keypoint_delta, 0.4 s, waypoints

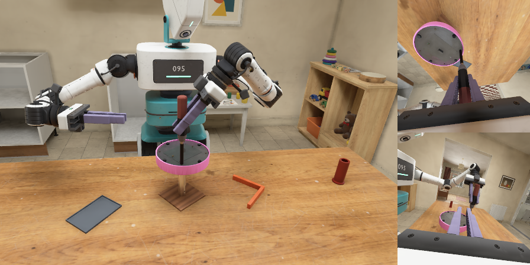R -224 347 789, 100 1 0, 0 -10 -100, 15. L -45 343 733, -61 79 -11, 17 0 -99, 27. Base. Camera 655, 2 44 90, 100 -4 0

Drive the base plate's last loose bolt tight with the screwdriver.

R500500500500501499500500499 L500506499499500510501500493 B500500500
